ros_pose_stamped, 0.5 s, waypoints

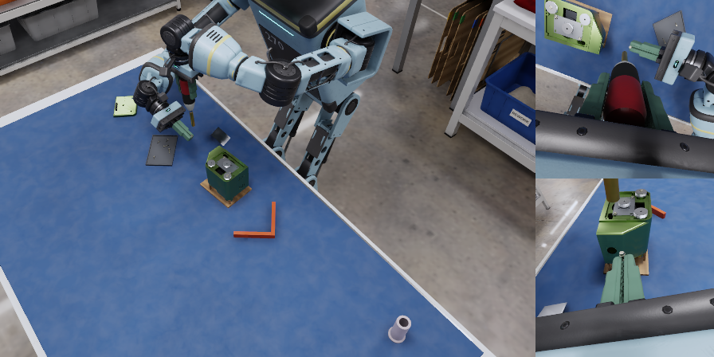R 510 -13 150, -20 90 -39, 95 28 15, 2. L 501 12 358, 0 0 -100, 21 -98 0, 37. Base. Camera 1018 1024 1329, -40 -48 -78, -78 63 1
right_pose: {position: {x: 0.5102, y: -0.0127, z: 0.1499}, orientation: {x: -0.466, y: -0.691, z: -0.381, w: 0.401}}
right_gripper: {position: 0.0016}
left_pose: {position: {x: 0.5006, y: 0.0117, z: 0.3580}, orientation: {x: -0.995, y: -0.103, z: 0.002, w: 0.001}}
left_gripper: {position: 0.0375}
base: {forward: 0.0000, left: 0.0000, turn_left: 0.000}

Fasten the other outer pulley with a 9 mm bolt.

right_pose: {position: {x: 0.5003, y: 0.0005, z: 0.1699}, orientation: {x: -0.540, y: -0.572, z: -0.425, w: 0.447}}
right_gripper: {position: 0.0003}
left_pose: {position: {x: 0.5010, y: 0.0115, z: 0.3582}, orientation: {x: -0.995, y: -0.103, z: 0.002, w: 0.001}}
left_gripper: {position: 0.0275}
base: {forward: 0.0000, left: 0.0001, turn_left: 0.000}
